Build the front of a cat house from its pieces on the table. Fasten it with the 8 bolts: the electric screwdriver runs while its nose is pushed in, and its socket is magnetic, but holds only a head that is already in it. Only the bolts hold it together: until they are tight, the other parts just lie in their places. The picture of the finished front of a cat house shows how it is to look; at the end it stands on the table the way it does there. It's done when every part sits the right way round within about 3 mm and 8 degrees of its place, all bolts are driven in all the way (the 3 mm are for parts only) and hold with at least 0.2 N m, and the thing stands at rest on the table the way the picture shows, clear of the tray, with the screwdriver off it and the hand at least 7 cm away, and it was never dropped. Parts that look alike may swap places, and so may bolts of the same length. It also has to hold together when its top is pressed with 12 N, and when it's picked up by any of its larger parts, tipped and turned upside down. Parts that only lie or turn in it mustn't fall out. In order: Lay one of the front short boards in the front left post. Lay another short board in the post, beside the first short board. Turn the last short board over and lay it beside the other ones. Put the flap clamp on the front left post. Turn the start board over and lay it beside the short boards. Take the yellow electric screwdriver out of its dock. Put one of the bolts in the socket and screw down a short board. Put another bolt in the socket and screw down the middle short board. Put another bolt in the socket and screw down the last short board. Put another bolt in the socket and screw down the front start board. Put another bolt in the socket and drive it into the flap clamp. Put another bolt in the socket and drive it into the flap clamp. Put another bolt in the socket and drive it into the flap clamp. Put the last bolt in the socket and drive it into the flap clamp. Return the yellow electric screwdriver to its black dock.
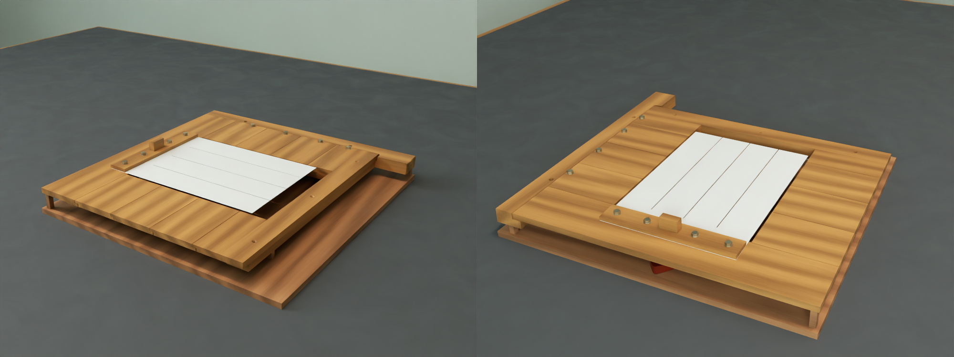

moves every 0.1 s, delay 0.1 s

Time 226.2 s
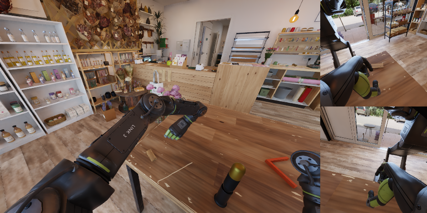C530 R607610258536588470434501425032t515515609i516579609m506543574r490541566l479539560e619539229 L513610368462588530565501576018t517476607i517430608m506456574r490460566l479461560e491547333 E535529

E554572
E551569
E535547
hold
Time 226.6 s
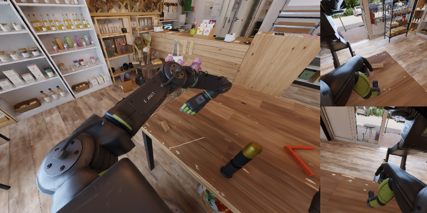C544 R611605240530588463421501438032t515515609i516579609m506543574r490541566l479539560e617534209 L539605365469588537578501563018t517476607i517430608m506456574r490460566l479461560e511541335 E546543

hold
hold
hold
hold
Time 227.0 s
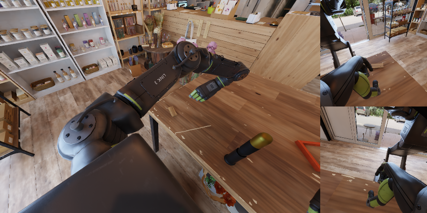C549 R611603234527588462418501443032t515515609i516579609m506543574r490541566l479539560e616532203 L547603364471588539582501558018t517476607i517430608m506456574r490460566l479461560e517540335 E549548

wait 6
Lt500499500i500501500
L496500499500501500500t500498499i501502499
L491503498499502499500t500495498i501504498m500500498r500500498l500500498
L482506496498505498500t500495498i501505498m500500497r500500497l501500497
L473510494497508498500t500501501i500499501m500500501r500500501l501500500
L465513493496510498500r500500502
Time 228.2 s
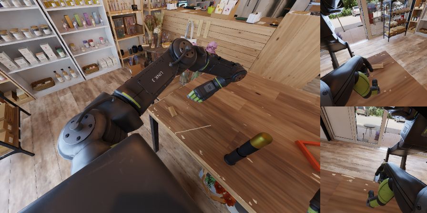C549 R611603234527588462418501443032t515515609i516579609m506543574r490541566l479539560e615532203 L544605363474588539584501555012t517472605i518434606m506456572r490460564l479461558e513538338 E549548

L461516492495511498500t500503501i499497501l500500502e464491518
L461518491495512497500
L463520491495511497500
L470520492496509498500
